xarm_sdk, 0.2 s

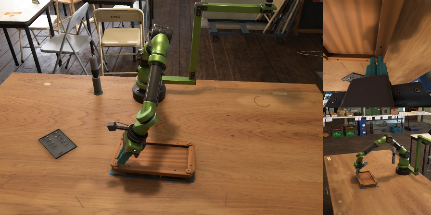R 501 -53 66, 5 -44 -90, 97 22 -5, 6. Camera 1166 121 830, -79 -4 -61, -6 100 1
arm.set_servo_cartesian([500.6, -53.4, 66.2, -176.6, 26.2, 104.1])
arm.set_gripper_position(55)

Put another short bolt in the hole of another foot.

arm.set_servo_cartesian([500.2, -55.5, 66.2, -180.3, 26.0, 101.7])
arm.set_gripper_position(2)
